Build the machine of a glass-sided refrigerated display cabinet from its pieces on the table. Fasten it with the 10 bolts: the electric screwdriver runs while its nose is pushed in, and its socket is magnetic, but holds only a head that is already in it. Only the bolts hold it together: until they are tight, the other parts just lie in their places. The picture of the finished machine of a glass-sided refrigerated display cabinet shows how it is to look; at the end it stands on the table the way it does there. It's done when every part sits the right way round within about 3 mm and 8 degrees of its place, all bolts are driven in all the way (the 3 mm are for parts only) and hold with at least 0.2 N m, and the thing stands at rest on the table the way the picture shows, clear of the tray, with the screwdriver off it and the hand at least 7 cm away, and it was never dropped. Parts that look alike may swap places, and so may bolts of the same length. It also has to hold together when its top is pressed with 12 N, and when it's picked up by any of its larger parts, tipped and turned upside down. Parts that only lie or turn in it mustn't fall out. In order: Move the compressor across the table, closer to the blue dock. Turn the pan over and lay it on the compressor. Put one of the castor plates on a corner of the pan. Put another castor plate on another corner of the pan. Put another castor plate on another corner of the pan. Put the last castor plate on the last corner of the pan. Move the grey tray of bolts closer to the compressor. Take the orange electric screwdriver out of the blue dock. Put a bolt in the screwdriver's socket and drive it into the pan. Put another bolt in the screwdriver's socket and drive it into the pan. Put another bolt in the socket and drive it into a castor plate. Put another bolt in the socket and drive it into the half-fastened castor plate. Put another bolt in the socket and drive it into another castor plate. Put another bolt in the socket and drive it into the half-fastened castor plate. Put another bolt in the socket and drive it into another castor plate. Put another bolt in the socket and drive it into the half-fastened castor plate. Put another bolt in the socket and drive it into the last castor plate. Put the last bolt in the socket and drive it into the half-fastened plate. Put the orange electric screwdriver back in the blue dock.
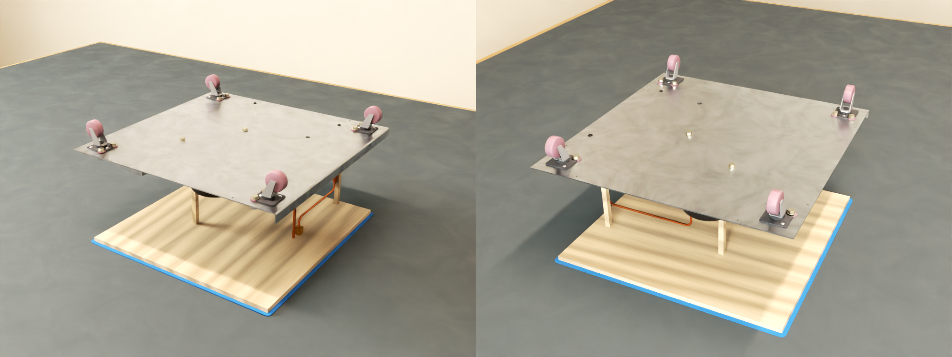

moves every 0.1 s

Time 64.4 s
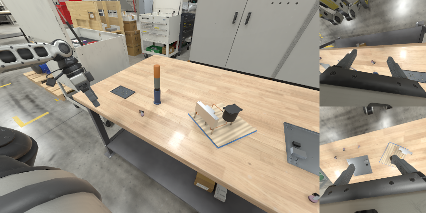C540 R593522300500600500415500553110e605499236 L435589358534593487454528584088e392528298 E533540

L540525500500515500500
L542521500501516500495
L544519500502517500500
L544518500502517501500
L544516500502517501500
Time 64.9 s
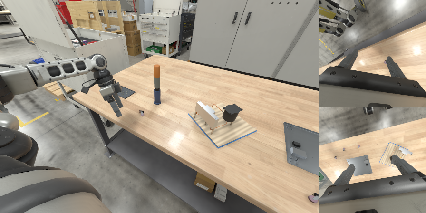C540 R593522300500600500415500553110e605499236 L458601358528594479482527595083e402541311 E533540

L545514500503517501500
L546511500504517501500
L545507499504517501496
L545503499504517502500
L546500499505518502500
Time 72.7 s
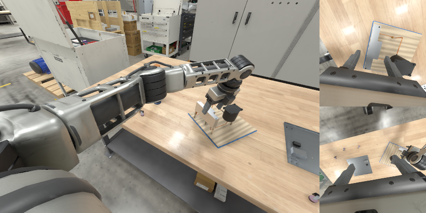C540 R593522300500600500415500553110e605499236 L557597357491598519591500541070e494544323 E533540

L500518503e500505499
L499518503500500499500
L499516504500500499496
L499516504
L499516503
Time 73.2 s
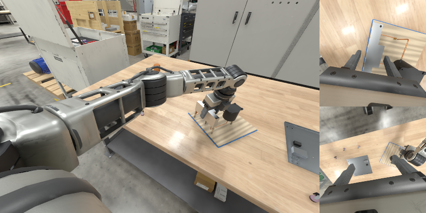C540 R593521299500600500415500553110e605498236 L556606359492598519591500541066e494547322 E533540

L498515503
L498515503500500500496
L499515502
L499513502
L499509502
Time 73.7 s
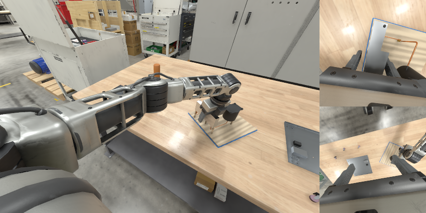C540 R593521300500600500415500553110e605498236 L555614361491598519591500541062e495550321 E533540

hold
hold
L500500500500500500486
L500500500
hold
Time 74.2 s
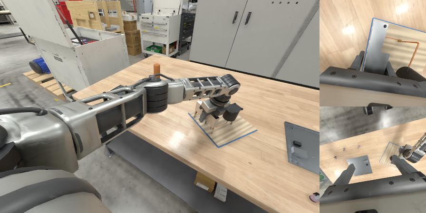C540 R593521300500600500415500553110e605498236 L556614361492598519591500541048e495551321 E533540

hold
L500500500500500500490
hold
L500500500500500500462
hold
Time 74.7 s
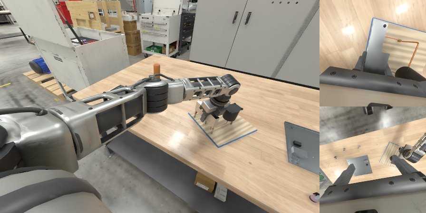C540 R593521299500600500415500553110e605498236 L556614361492598519591500541034e495551321 E533540

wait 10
L500498500
L500495500
L500490500
L500485500
L498479500500501500500
L493475502500504500500
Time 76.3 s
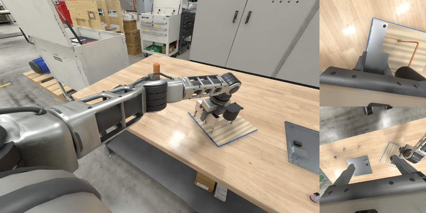C540 R593521299500600500415500553110e604498236 L554612360489598518592503540034e494550321 E533540

L491472505501507497500
L489479508502511494500
L484487510502512493500
L482493509501513494500
L482492509501513495500
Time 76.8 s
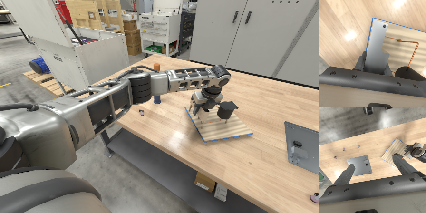C540 R593521300500600500415500553110e605498236 L545607364492598519598504520034e482548327 E533540

L484492509501513495500
L484492509501513495500
L483492509500513495500
L484492508500513495500
L485492508500512495500
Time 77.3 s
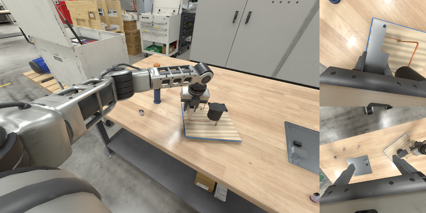C540 R593521299500600500415500553110e605498236 L535607369497598521600504493034e469548331 E533540

L485492508499512495500
L485493508499513495500
L486493508499512494500
L487493506498512493500e479497502
Re500499500 L488493506498512493500
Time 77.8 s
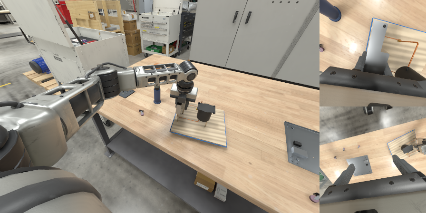C540 R593521300500600500415500553110e605498236 L526607374504598520595503468034e458548332 E533540

L489493505498512493500e484498502
Re498502500 L490494505498510495500
L493493504498508495500e492497502
Re498502501 L495497501497507495500
L497498501497505495500e496498501
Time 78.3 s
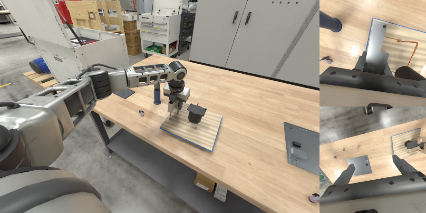C540 R593521298500600500416500555110e604498234 L523608377510598519586501448034e453549333 E533540

Re499503501 L498501499
L500500499497501495500e500500501
Re499502501 L500502498
L500500498e501501501
Re498502501 L500500497
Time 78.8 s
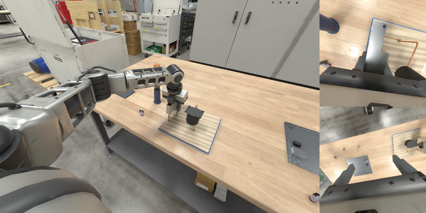C540 R593522300500600500415500553110e605498236 L520613377511598518585500448034e452551332 E533540

L501494498497501496500e501498502
Re498502501
L501491498e500496502
Le500497501
Le501495501
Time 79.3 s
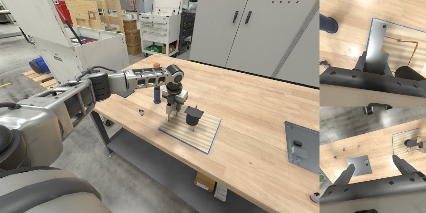C540 R593521299500600500415500553110e604498236 L520613377511598517585500447034e452551332 E533540

Le501496501
L501493498e501496501
L501495498e501497501
Re500500500 L501496498
L501497498e501500501
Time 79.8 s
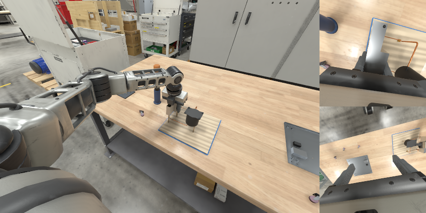C540 R593522299500600500415500553110e605498236 L520614377511598517585500447034e452552332 E533540

Re499502501 L501497498
Le501499501
Le500499501
Le501497501
Le501497501
Le501497501
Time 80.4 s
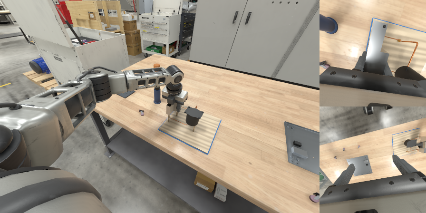C540 R593521299500600500415500553110e605498236 L520614378511598517585500447034e452551332 E533540

L501498498e501498501
L501499498
L501506498500500500515
L501506498500500500506
hold
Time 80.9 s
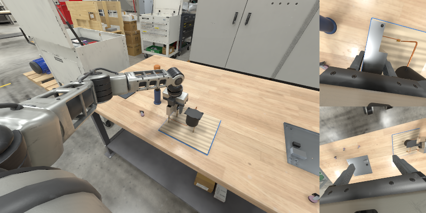C540 R594521298500600500416500555110e605498235 L523615378512598517583500445047e454551333 E533540

hold
L498502499500500500515
hold
L499501500
hold
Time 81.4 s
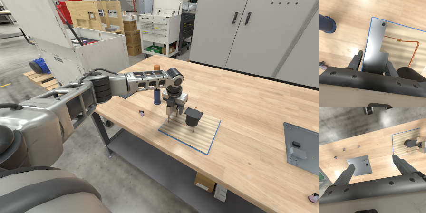C540 R593521298500600500416500555110e605498235 L523615378512598517584500445055e453551333 E533540

L499498500
L499492498
L498483497500500500507
L497474496
L496469495
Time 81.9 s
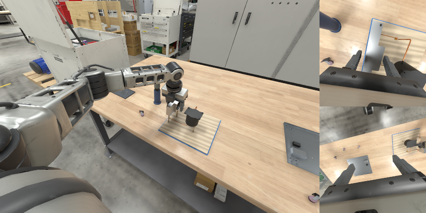C540 R593521298500600500416500555110e605498235 L521606376512598517584500445062e451549334 E533540

L496468494
L497472495500500500507
L498479496
L498487497
hold
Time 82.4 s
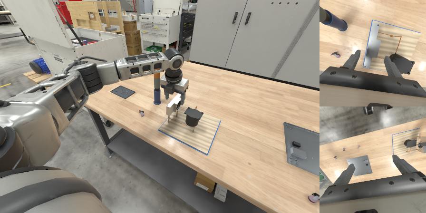C540 R593521298500600500416500555110e605498235 L520595374512598518584500445069e448544334 E533540

hold
hold
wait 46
L500499500
L500496500
L500492500
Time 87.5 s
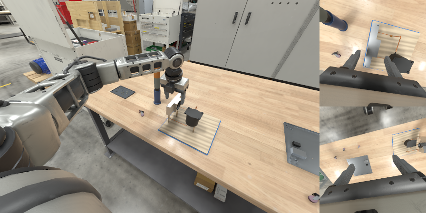C540 R593521298500600500416500555110e605497235 L520594374512598517584500445069e448543334 E533540

L500488500
L500486500
L500487500
L500490500
L500495500
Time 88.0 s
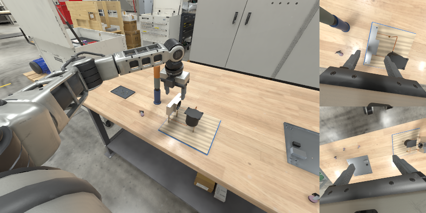C540 R593521298500600500416500555110e605498235 L520588374512598518584500445069e448541335 E533540

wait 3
L500500500
hold
R499500501 L499500500 B500500503
R497500503500499500500 L495500501500499500500 B500500510
R494500506500498500500 L490500502500498500500 B500500517
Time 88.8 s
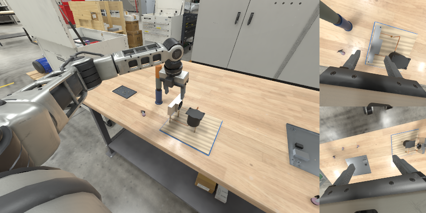C540 R592521300500600500416500554110e604497235 L517587374511598518585500447069e447541335 E533540

R492500509500497500500 L486500502500497500500 B500500523
R492500510500497500500 L485500502500497500500 B500500529
R492500510500497500500 L484500502500497500500 B500500536
R491500510500497500500 L484500502499497500500 B500500543
R491500509500497500500 L484500501499497500500 B500500548
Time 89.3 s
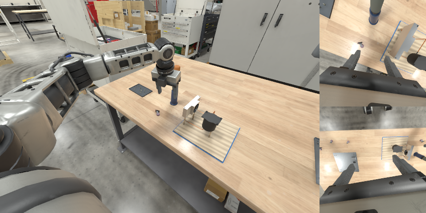C540 R583522309500600500412500547110e598498243 L504589378510598518588500453069e437542336 E533540

R492500509500498500500 L485500501500497500500 B500500553
R492500508500498500500 L487500501 B500500558
R492500507500497499500 L487500501500498500500 B500500563
R493500507 L487500501500497500500 B500500568
R494500507501498500500 L488500500 B500500572
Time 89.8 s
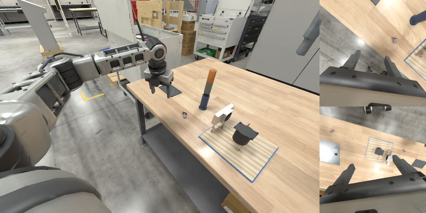C540 R580521307500600499409500542110e596497240 L496587370509598519591500459069e432541325 E533540

R494500506 L490500500500498500500 B500500575
R495500505500498500500 L492500500 B500500577
R495500504 L493500500500499500500 B500500579
R496500503500499500500 L493500500500499500500 B500500581
R497500502 L494500500 B500500583
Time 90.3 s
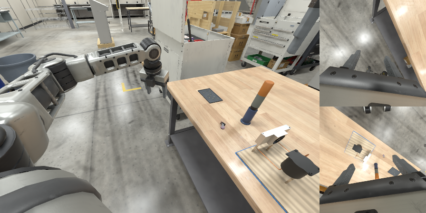C540 R580523312500600499408500539110e596499245 L494590373509598519592500461069e432543328 E533540

R497500502 L496500500500499501500 B500500584
R498500502500499500500 L497500500 B500500584
B500500583
L500499500 B500500581
R501500498 L502500500 B500500580
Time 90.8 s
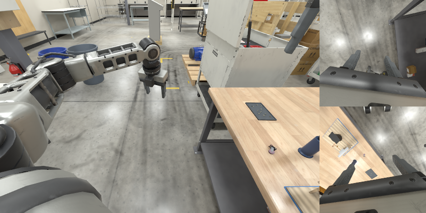C540 R577520314500600499408500539110e592496248 L491587375508598519592500461069e429540330 E533540

R502500498501501500500 L504500500 B500500578
R503499498 L504500500500501500500 B500500576
R503499497500501500500 L505500500 B500500572
R504500496500501500500 L507500500500501500500 B500500568
R505500495500502500500 L509500500500501500500 B500500564
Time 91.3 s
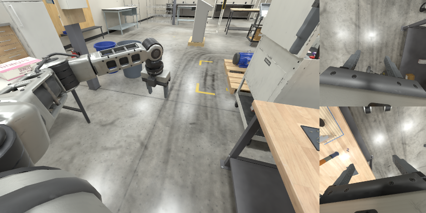C540 R580524313500600500409500541110e594500248 L496591377508598519591500459069e431544332 E533540

R506500494500502500500 L510499500500502500500 B500500560
R506500494500502500500 L510500499500502500500 B500500555
R507500494500502500500 L511500499500502500500 B500500550
R507500493500502500500 L512500499500502500500 B500500544
R508500492500502500500 L514500499500503500500 B500500538
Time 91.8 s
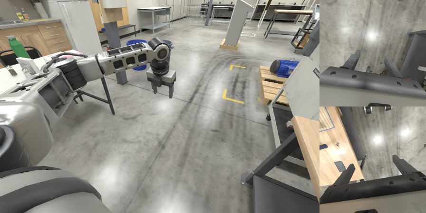C540 R583523310500600500411500545110e597499245 L502589376509598518589500455069e435543332 E533540

R509500491500503500500 L515500499500503500500 B500500531
R509500491500503500500 L515500499500503500500 B500500525
R509500490500503500500 L515500498500503500500 B500500518
R508500490500503500500 L516500498500503500500e513497503 B500500511
R509500490500503500500 L516500498500503500500 B500500505
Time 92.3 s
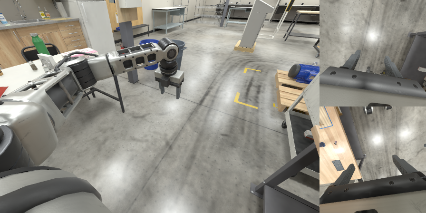C540 R591521299500600500415500552110e603497236 L515587372511598517585500448069e444541331 E533540

R508500491500503500500 L516500498
R506500492 L512500498500502500500
R504500495500501500500 L507500499
R502500498 L504500500
hold
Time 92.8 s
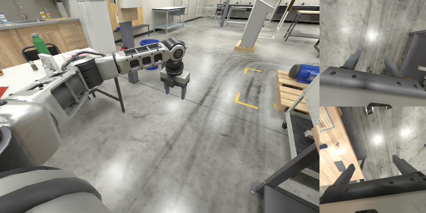C540 R594521296500600500416500554110e606498233 L520587371511598517584500446069e449541332 E533540

hold
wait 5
B497500500
B491500499
B483500499
R500499498 L501499499 B476500499
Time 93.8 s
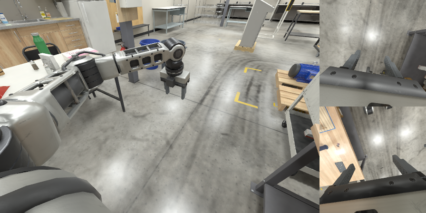C540 R591522299500600500416500554110e603499236 L517589374511598517584500446069e446542335 E533540

B470500499
B464500498
R500500499 B459500498
R500499498 L501499499 B453500498
B448500497
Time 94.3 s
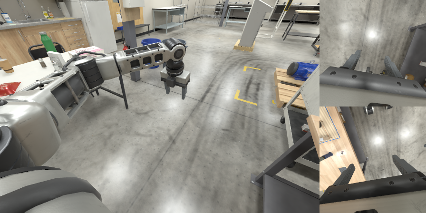C540 R591522297500600500416500554110e603499233 L518589372511598517584500446069e446542332 E533540

B444500497
R500500499 B440500497
R500500499500501500500 L500500500500501500500 B436501497
R500500499 B434501496
L501500499 B432500496
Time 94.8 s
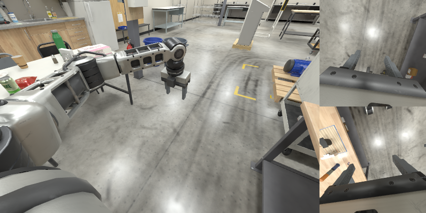C540 R590522296500600500417500555110e602499232 L517588372512598517583500445069e445542333 E533540

R501500500 B430500496
B428500497
B428500497
B429500496
B430500496
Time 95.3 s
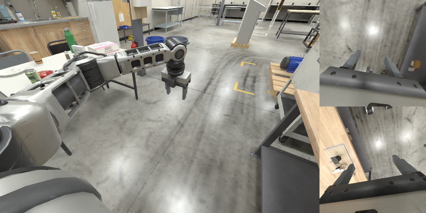C541 R591522295500600500417500555110e603499232 L518588371512598517584500445069e446542332 E533540

B431500496
B433501497
B436501497
R499500501 L499500501 B440500497
B444500497
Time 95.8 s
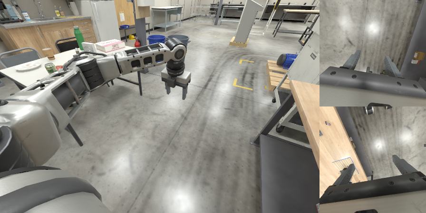C539 R590522297500600500417500555110e602499234 L516588372512598517584500445069e445542333 E533540

B448500497
B453500497
B458500498
R501501501 B464500498
R500501502500499500500 L499501501 B470500499
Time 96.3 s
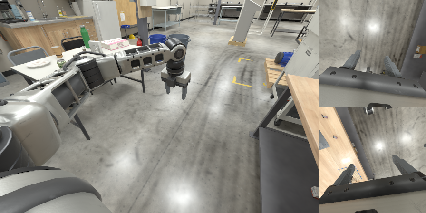C540 R592520297500600500416500555110e604498234 L519587372511598517584500446069e447540333 E533540

L499501501500499500500 B477500499
B483500499
R500500501 L500500500 B490500499
L499500500
L500501501 B501500496
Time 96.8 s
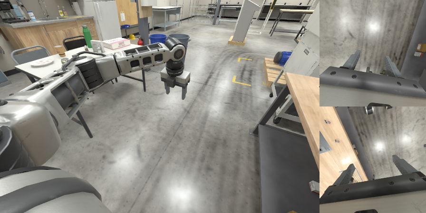C540 R589521300500600500416500554110e601499237 L516587375511598517584500446069e444541336 E533540

R503501498500501500500 L505501500500501500500 B502500490
R506500493500502500500 L511500498500502500500 B503500483
R508500490500503500500 L514499497500503500500 B504500476
R508500490500503500500 L516500497500503500500 B506500469
R508500490500503500500e505498489 L516500497500503500500 B507500463
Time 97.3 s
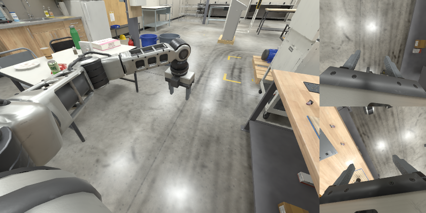C540 R596522294500600500419500559110e606500231 L526589373512598516581499442069e453542336 E533540

R508500490500503500500 L516500497500503500500 B508500457
R507500490500503500500 L515500497500503500500 B509499451
R506500490500502500500 L515500497500503500500 B510499446
R507500491500502501500 L514500496 B511499441
R506500491500503501500e503498491 L512499497501502500500 B513500436
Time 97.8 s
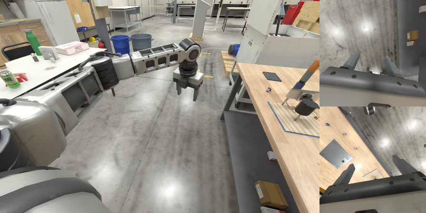C540 R601521289500600500423500563110e610499225 L537588372513598515577499437069e462541337 E533540

R505500492 L511499498501502500500 B514499432
R504500493500502500500 L511500497500502500500 B514499428
R505500493500502500500 L510501497500502500500 B514499425
R504499493 L508500497500502500500 B514499422
R503499495500501500500 L507500498 B515499420
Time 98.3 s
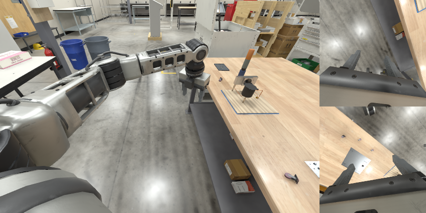C540 R602522286500600500423500564110e612500219 L538588369513598516577500436069e468542335 E533540

R502500495 L506500498500501500500 B516499418
R502500496499501500500 L505500498 B516499417
L503500499500501500500 B516499417
R501500499 B516499417
L500499500 B516498418
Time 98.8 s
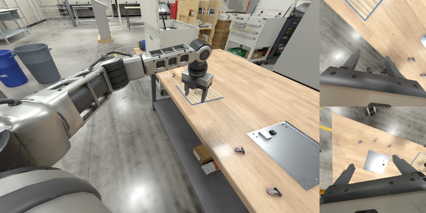C541 R604521282500600500426500567110e612500219 L544588369514598514574500433069e469541336 E533540

R500500500 B516498419
R499500501 L499500500 B515499420
R498500502 L497500501 B514499423
R497500503 L494500502501499500500 B514499426
R497500504500499500500 L493500502 B514499429
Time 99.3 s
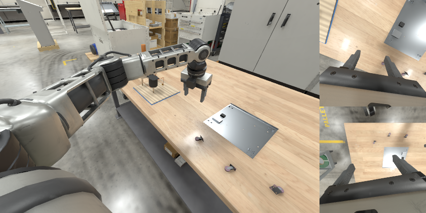C540 R604521283500600500426500567110e612499219 L543587368513598515575500433069e469541335 E533540

R497500506500498500500 L493501502500498500500 B513500433
R496499506 L492500502 B512500438
R495499506500498499500 L490499502500498499500 B511499443
R495500507 L490500502500498499500 B510499447
R496500508500498500500 L490500503500498500500 B509500453
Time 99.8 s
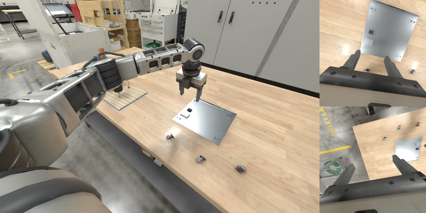C540 R599524286500600500422501563110e609501221 L534590369513598516578500437069e462544334 E533540

R495500509500497500500 L488500503500498500500 B508500459
R493500510500497500500 L486500503500497500500 B507500465
R493500509500497500500 L485500503500497500500 B505500471
R493500509500497500500 L485499503500497500500 B504500478
R492500510500497500500 L484500503500497500500 B503500485
